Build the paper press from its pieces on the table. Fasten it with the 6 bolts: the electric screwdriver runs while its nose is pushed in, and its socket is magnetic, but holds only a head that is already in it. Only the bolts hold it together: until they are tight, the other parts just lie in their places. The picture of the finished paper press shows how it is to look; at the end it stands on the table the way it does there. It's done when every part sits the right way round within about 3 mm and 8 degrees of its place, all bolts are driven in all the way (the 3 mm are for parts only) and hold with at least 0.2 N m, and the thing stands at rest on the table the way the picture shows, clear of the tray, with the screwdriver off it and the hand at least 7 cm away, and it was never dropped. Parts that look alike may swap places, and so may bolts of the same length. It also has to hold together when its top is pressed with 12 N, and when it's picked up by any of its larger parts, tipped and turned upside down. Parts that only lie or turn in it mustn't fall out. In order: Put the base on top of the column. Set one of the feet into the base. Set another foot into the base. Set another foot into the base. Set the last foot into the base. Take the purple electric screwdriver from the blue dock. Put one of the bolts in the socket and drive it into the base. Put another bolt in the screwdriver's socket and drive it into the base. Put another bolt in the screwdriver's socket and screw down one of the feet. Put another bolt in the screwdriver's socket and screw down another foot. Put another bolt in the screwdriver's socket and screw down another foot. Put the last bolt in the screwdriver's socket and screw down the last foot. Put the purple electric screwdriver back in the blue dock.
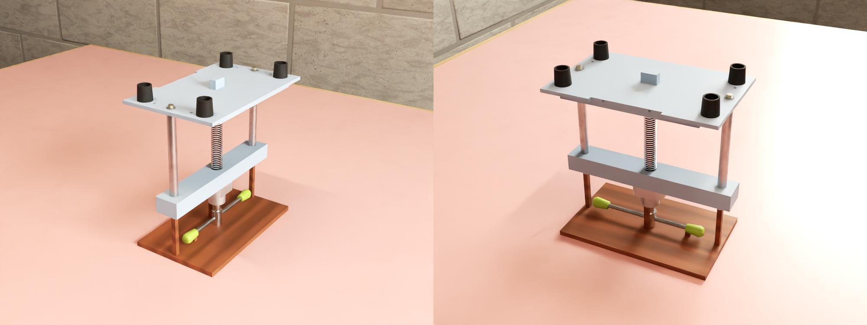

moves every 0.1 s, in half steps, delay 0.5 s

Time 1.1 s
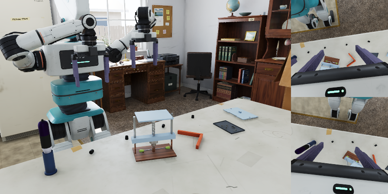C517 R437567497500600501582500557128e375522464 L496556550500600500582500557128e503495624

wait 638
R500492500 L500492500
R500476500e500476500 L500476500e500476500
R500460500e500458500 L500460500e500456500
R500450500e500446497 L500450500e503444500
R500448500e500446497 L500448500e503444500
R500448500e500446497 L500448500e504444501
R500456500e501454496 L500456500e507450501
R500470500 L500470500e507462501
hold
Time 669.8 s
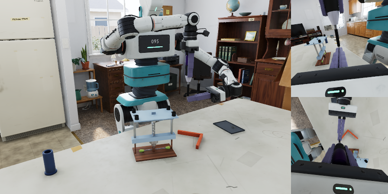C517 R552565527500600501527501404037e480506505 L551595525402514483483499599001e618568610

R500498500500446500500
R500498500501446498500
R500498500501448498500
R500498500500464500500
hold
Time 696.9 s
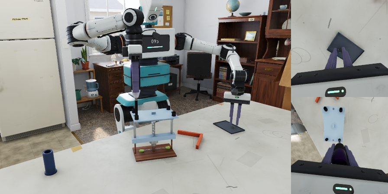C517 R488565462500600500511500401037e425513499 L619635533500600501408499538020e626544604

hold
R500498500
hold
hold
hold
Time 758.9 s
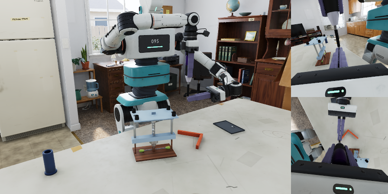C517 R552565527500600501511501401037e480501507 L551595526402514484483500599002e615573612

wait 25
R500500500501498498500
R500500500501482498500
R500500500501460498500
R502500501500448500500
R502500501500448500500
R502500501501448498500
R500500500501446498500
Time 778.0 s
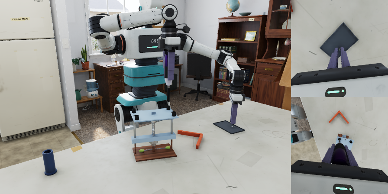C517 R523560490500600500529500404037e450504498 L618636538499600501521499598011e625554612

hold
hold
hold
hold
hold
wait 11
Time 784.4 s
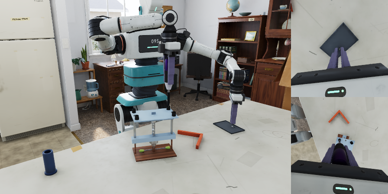C517 R523565490500600500529500404037e449507497 L618636538499600501521499598011e625554612

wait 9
R500500500
R500504500
R500504500
R500502500
R499502502
R499502502
hold
hold
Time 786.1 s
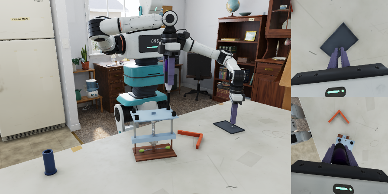C517 R523566490500600500529500404037e449507497 L618636538499600501521499598011e625554612

hold
hold
hold
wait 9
R502498501
R502496501
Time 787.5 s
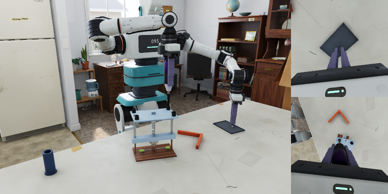C517 R523567490500600500529500404037e449507497 L618636538499600501521500598011e625554612

hold
R500496500
hold
R500500500
hold
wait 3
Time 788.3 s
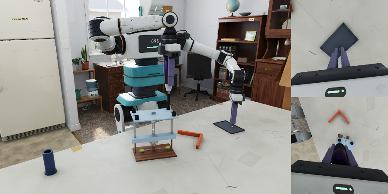C517 R523567490500600500529500404037e449507497 L618636538499600501521499598011e625554612

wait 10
R500504500
R500508500
R500508500
R500508500
R500510500
R500510500
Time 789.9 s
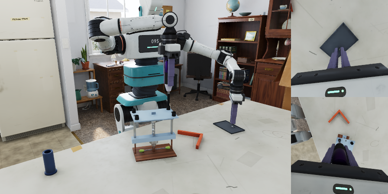C517 R523567490500600500529500404037e449507497 L618636538499600501521500598011e625554612

R500510500
R500510500
R500512500
hold
hold
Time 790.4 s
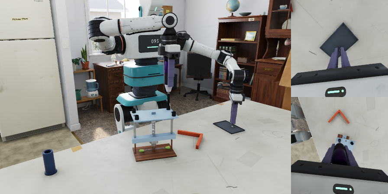C517 R523568490500600500529500404037e449508497 L618636539499600501521500598011e625554612

R500512500
hold
hold
R500512500
hold
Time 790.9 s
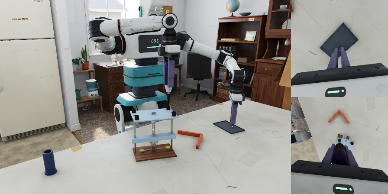C517 R523568490500600500529500404037e449508497 L618636539499600501521500598011e625554612

hold
hold
hold
hold
Re501548490
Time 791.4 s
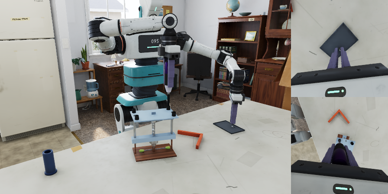C517 R523568490500600500529500404037e449508497 L618636539499600501521500598011e625554612

R500512500
L501500498501500498500
hold
hold
hold
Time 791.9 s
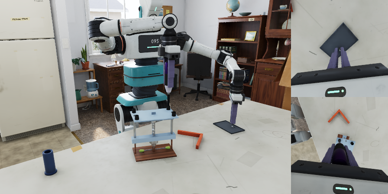C517 R523568490500600499529499404037e450512496 L618636539499600501521500598011e625554612

R500512500
hold
hold
hold
R500512500
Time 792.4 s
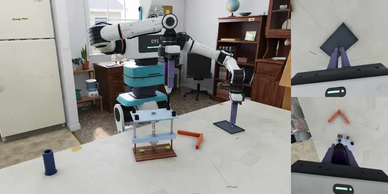C517 R523569490500600500529500404037e450514495 L618635538500600501521499598011e625554612

hold
hold
hold
R500512500
hold
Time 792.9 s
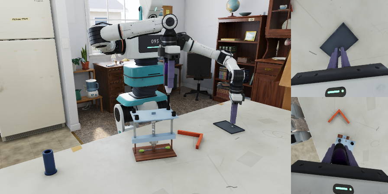C517 R523569490500600500529500404037e450514495 L618635538500600501521499598011e625554612

hold
R500512500
hold
hold
R500512500
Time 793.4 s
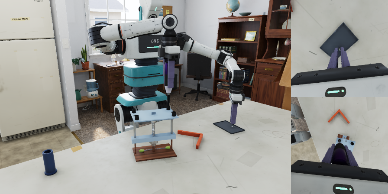C517 R523569490500600500529500404037e450514495 L618635538500600501521499598011e625554612

hold
hold
hold
hold
hold
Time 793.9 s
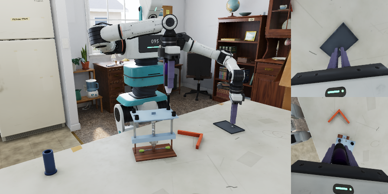C517 R523569490500600500529500404037e450514495 L618635538500600501521499598011e625554612

hold
hold
hold
hold
hold
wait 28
